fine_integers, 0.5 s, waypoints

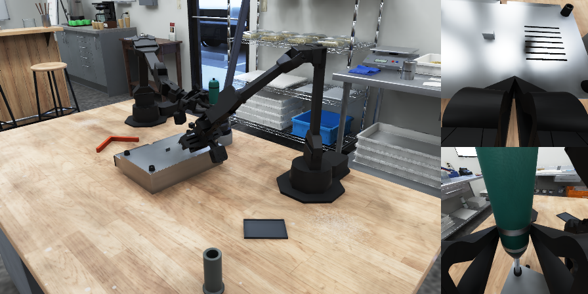R 156 130 213, -36 88 -31, 92 38 -1, 37. L 266 127 90, -7 -62 -78, -100 8 2, 0. Camera 943 953 587, -64 -65 -41, -71 71 -2
15552,12970,21337,-10969,-16305,-7903,3705,26630,12693,8999,17432,-18814,5943,0

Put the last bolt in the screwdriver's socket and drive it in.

15568,13048,20975,-11014,-16324,-7829,2683,26629,12693,8994,17436,-18811,5934,0
